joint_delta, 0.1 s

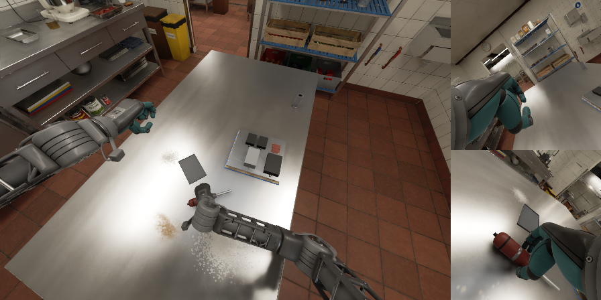R joints 26 9 -69 105 -4 -86 47, 401 90 785, 5 -12 -99, 93 38 0, 42, tips 16 18 124, 24 75 126, 6 75 125, -10 42 61. L joints 80 77 -76 125 47 -39 48, 570 240 1109, 47 -18 -86, -81 29 -50, 4, tips 18 -33 107, 18 -61 108, 6 -43 74, -10 -40 66. Torso joints 331. Base. Head 0 58. Camera 228 0 1480, 52 0 -85, 0 -100 0

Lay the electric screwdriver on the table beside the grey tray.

R500500500500500500500509t499495500i500505500m500505500r500499505 L500500500500500500500499t500501500i500500500m500501499r500500500
